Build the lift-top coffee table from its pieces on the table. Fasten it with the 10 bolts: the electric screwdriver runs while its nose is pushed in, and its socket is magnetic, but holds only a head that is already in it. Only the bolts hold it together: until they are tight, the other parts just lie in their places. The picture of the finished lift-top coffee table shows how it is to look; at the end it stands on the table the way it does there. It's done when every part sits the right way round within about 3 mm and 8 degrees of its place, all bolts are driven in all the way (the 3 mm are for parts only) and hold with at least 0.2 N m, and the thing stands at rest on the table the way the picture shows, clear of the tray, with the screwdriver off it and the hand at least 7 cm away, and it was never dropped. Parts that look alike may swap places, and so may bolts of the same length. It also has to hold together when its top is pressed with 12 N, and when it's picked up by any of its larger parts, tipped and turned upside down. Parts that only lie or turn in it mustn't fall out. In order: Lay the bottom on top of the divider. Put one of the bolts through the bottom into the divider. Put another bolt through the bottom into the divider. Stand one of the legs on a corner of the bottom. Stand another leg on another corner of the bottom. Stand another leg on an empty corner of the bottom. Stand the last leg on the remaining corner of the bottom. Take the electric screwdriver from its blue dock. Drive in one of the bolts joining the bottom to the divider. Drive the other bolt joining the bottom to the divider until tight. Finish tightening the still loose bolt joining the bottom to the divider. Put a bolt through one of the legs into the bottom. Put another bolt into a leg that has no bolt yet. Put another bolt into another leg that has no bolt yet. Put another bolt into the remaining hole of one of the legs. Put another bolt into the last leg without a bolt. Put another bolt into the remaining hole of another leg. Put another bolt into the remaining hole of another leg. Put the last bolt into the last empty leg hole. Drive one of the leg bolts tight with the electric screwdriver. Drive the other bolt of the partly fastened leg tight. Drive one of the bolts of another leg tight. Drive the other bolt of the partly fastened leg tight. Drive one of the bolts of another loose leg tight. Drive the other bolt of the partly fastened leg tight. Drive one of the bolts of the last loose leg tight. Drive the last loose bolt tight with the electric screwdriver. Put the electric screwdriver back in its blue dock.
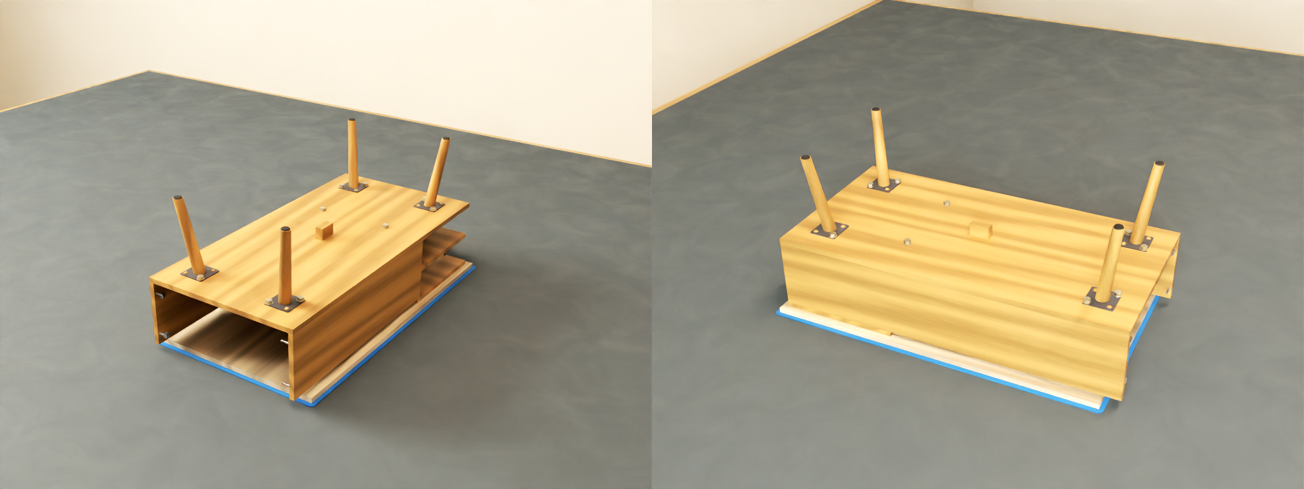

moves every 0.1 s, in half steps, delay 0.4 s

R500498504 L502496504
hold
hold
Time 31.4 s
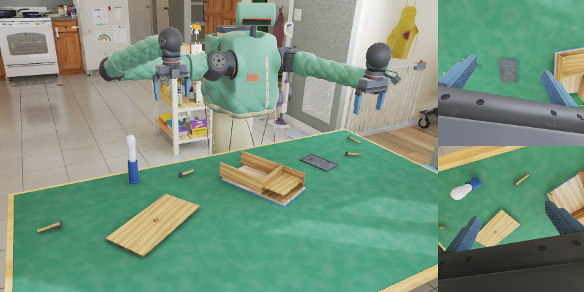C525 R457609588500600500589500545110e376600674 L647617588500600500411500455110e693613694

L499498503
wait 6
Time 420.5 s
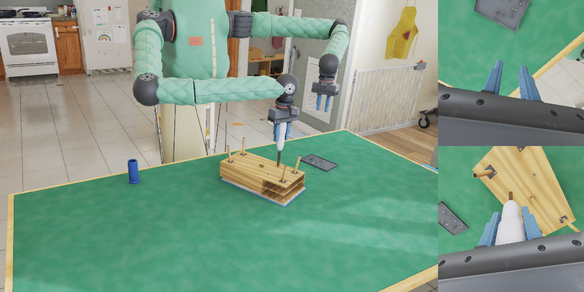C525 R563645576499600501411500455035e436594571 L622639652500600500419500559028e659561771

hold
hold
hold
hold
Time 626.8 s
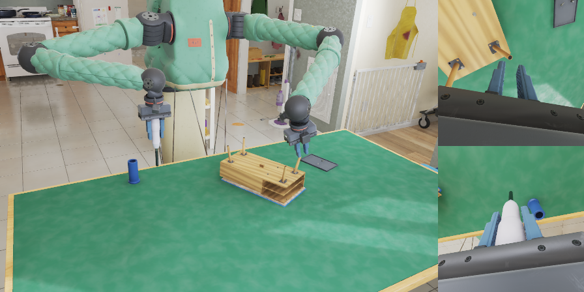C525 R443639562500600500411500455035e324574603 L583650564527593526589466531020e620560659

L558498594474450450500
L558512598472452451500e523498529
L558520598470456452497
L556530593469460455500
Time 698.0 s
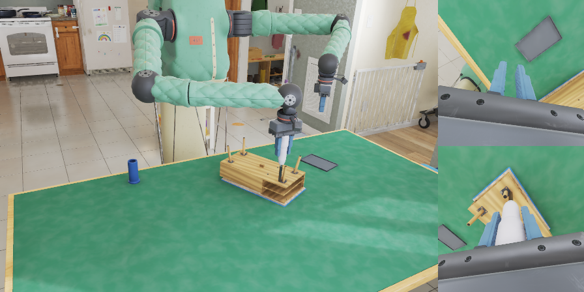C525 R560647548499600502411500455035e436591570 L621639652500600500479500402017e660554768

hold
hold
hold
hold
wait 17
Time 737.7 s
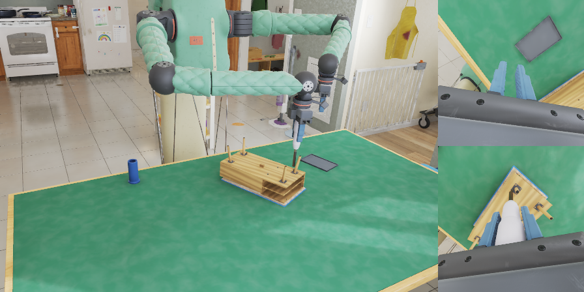C525 R577642570498600500521500402035e451583572 L621639652500600500479500402017e660554768

R498504501
R498504501
R498508501
R498510501
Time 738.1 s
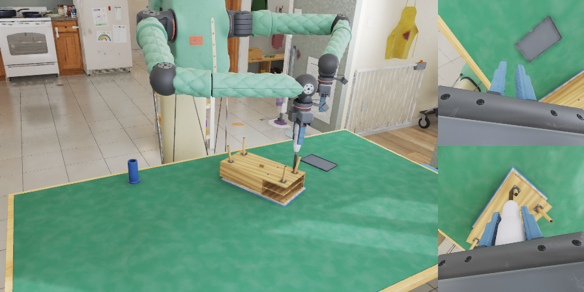C525 R578644570498600500520500402035e451584572 L621639652500600500479500402017e660554768

hold
R496508502
R496508502
R496506502
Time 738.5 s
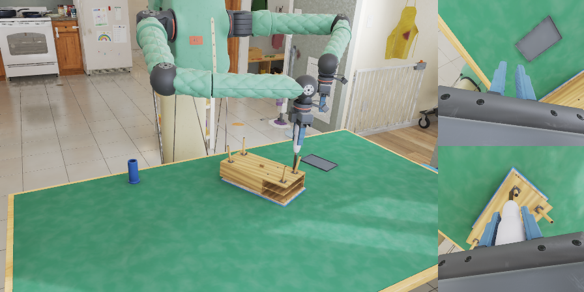C525 R578645570498600500521500402035e452584572 L621639652500600500479500402017e660554768

hold
R496506502
hold
hold
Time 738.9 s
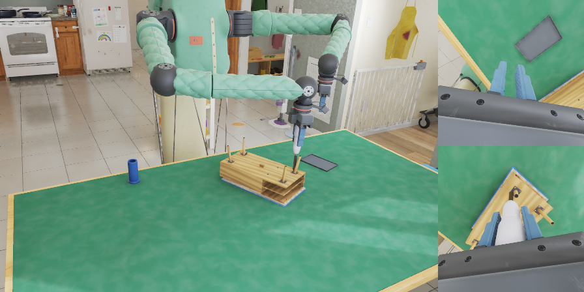C525 R578646570498600499521500402035e452585572 L621639652500600500479500402017e660554768

hold
hold
hold
R498506501
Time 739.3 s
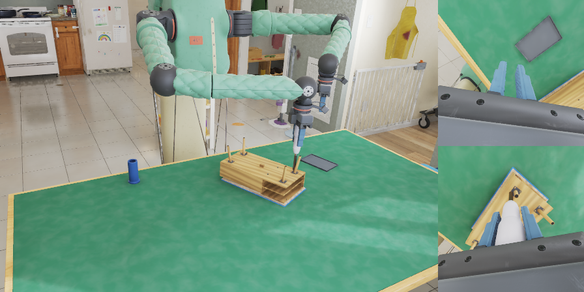C525 R578646570498600499521500402035e452585572 L621639652500600500479500402017e660554768

hold
hold
R496506502
hold
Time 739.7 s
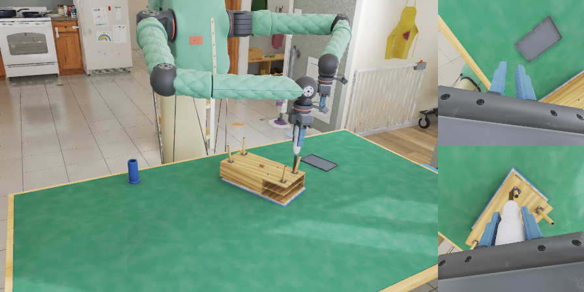C525 R578646570498600499521500402035e452585572 L621639652500600500479500402017e660554768

hold
hold
hold
hold
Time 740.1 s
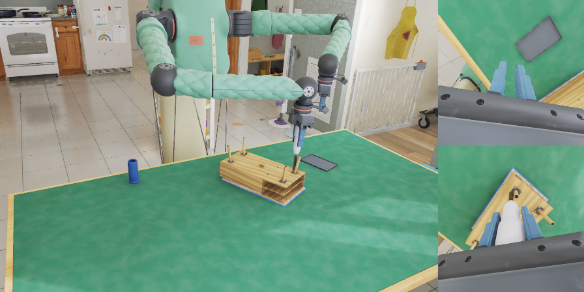C525 R578646570498600499521500402035e452585572 L621639652500600500479500402017e660554768

hold
R496506500
hold
hold
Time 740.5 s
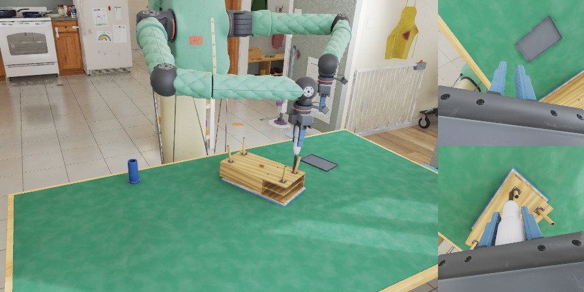C525 R578646570498600499521500402035e452585572 L621639652500600500479500402017e660554768

hold
hold
hold
hold
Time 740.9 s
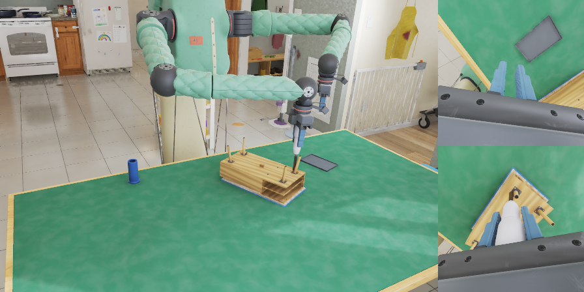C525 R578646570498600500521500402035e452585572 L621639652500600500479500402017e660554768

hold
hold
R496506502
hold
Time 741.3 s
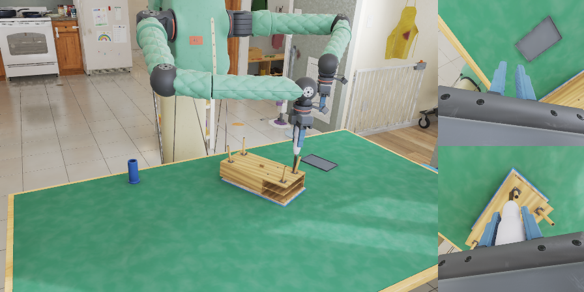C525 R578646570498600500521500402035e452585572 L621639652500600500479500402017e660554768

R495506503
hold
hold
hold
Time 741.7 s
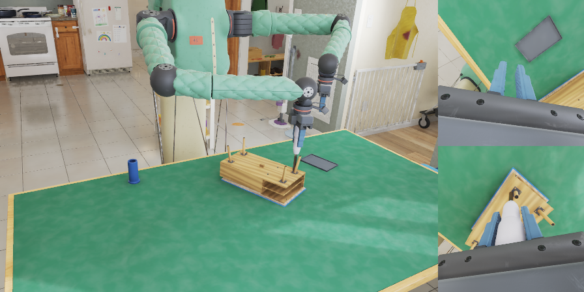C525 R578647570498600499521500402035e452585572 L621639652500600500479500402017e660554768

hold
hold
hold
hold
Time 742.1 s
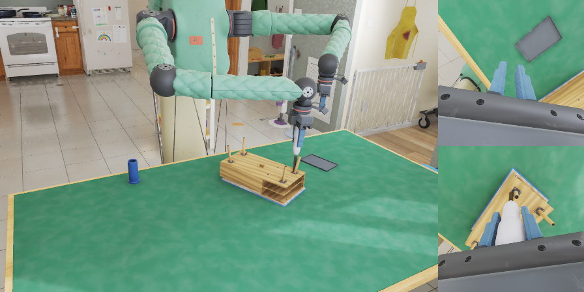C525 R578647570499600499521500402035e452585572 L621639652500600500479500402017e660554768

hold
hold
hold
hold
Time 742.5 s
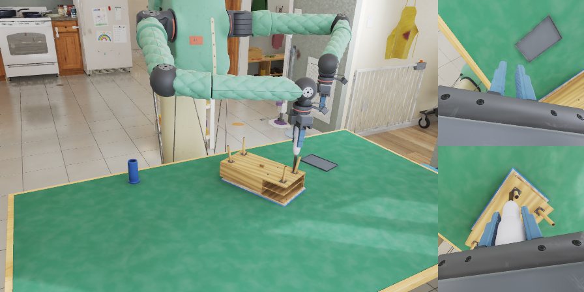C525 R578647570499600499521500402035e452585572 L621639652500600500479500402017e660554768

hold
hold
hold
hold
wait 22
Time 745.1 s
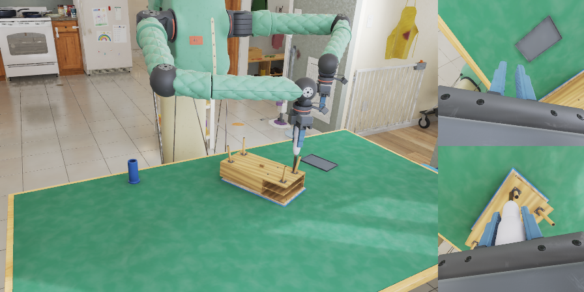C525 R578647570499600499521500402035e452585572 L621639652500600500479500402017e660554768

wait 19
R496502502
R497498504
R493490503
R489484505502504499500
R475478512502514499500
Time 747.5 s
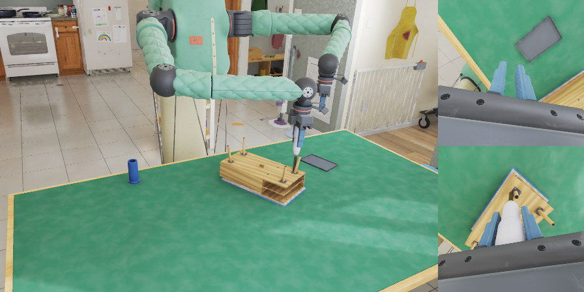C525 R578647570499600499521500402035e452585572 L621639652500600500479500402017e660554768

R458468524502522504500
R437470539504534505500
R427478551501542502500
R417484558500548500500
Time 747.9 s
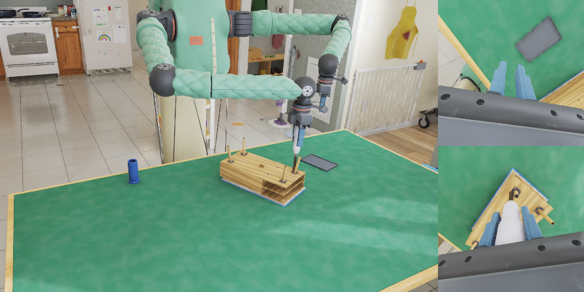C525 R578646570500600499519499402035e450585572 L621639652500600500479500402017e660554768

R417484562500548500500
R418488566502546499500
R422490569503546501500
R425494569501544502500
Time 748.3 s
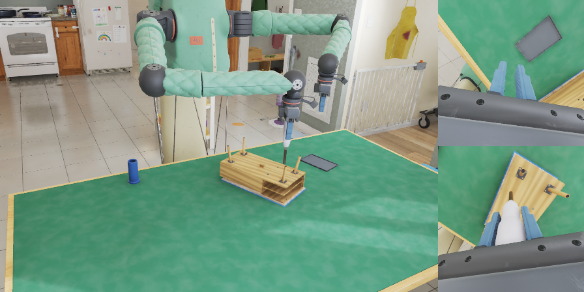C525 R567641577499600500497500400035e440585570 L621639652500600499479499402017e660554768

R426498571501542502500
R434500565500534500500
R445500555500526500500
R461498539501516502500
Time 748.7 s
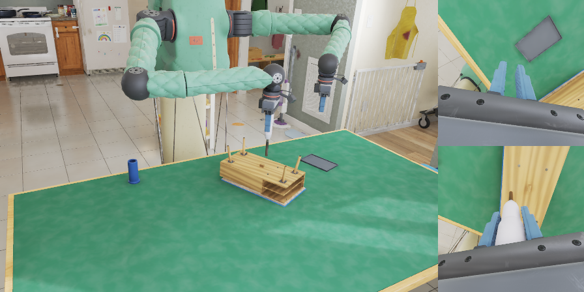C525 R550639590499600501464500407035e426589569 L621639652500600500479500402017e660554768

R476498525501508502500
R490496511
hold
R496496502
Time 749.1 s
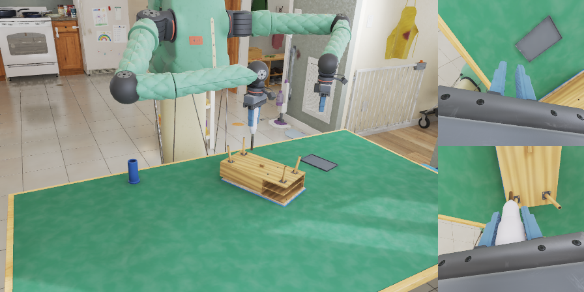C525 R537640604499600501441500419035e416593569 L621639652500600500479500402017e660554768

hold
hold
hold
hold
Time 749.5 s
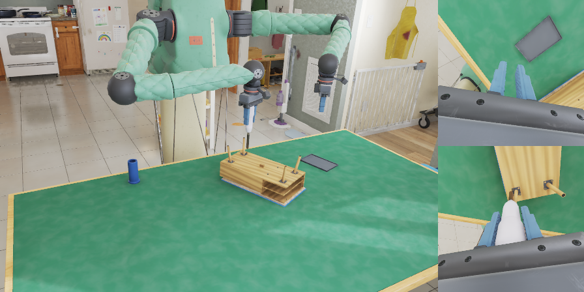C525 R534640607498600501439500421035e414593570 L621639652500600500479500402017e660554768

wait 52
R497496499
R497498499
R496502497
R496506497
R496506495
R496506495
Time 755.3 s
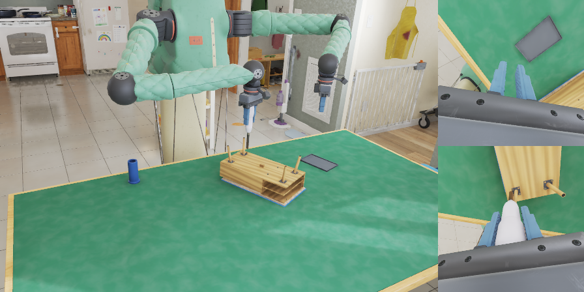C525 R534640607498600501439500421035e414594570 L621639652500600500479500402017e660554768

R495506498
R496506500
R496504502
R498502501
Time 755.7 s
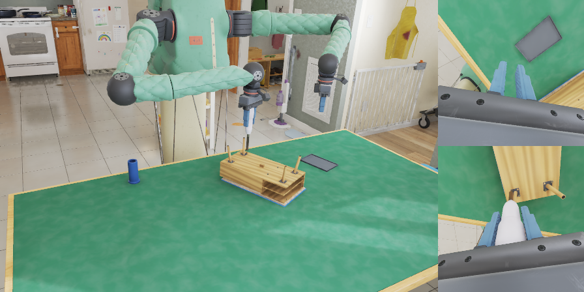C525 R533642606498600501439500421035e414594570 L621639652500600500479500402017e660554768

R498504501
R496504502
R496504500
R496506500
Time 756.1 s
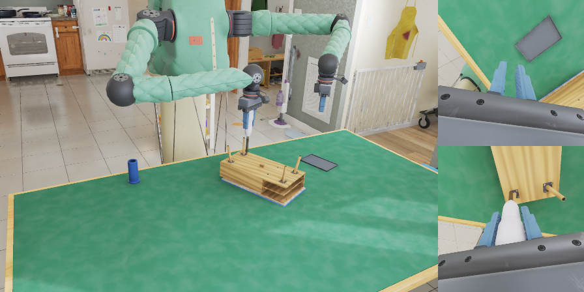C525 R533644605498600501439500421035e413595570 L621639652500600500479500402017e660554768

R498508501
R498508501
hold
R496506502
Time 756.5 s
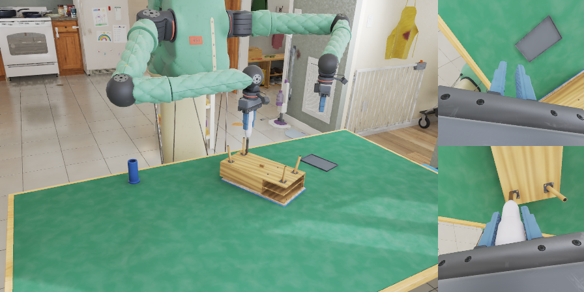C525 R533645605499600501439500421035e413596570 L621639652500600500479500402017e660554768

hold
R494506501
R496506500
hold
